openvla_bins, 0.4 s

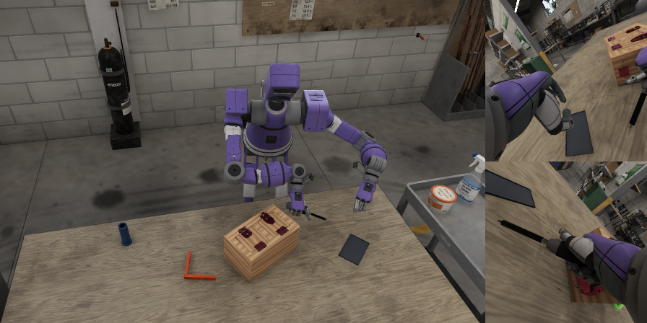R 241 259 1736, -20 76 62, 14 65 -75, 0, tips 65 96 78, 21 30 72, 6 27 61, -11 24 56. L 495 214 1626, -21 85 49, 35 -40 85, 7, tips 17 -31 106, 18 -63 108, 7 -43 74, -10 -40 66. Base. Camera 1386, 3 -76 -64

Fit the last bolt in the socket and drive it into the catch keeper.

123 104 101 123 74 119 0 128 128 128 128 128 128 128 128 128 128 128 128 149 82 89 107 134 124 20 128 128 128 128 128 128 128 128 128 128 128 128 128 128 128
